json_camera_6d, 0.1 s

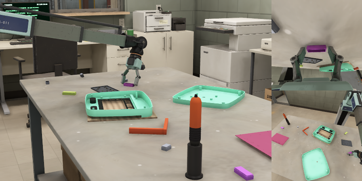R -35 -41 2126, -23 96 -18, 86 11 -50, 71. Base. Camera 473, -1 -97 -23
{"arm": {"position": [-0.035, -0.041, 2.126], "rotation": [0.455, 0.264, 0.850, 0.861, 0.114, -0.496], "gripper": 0.071}, "base": [0.000, 0.000, 0.000]}

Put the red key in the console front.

{"arm": {"position": [-0.035, -0.058, 2.122], "rotation": [0.435, 0.262, 0.861, 0.874, 0.108, -0.474], "gripper": 0.065}, "base": [0.000, 0.000, 0.000]}
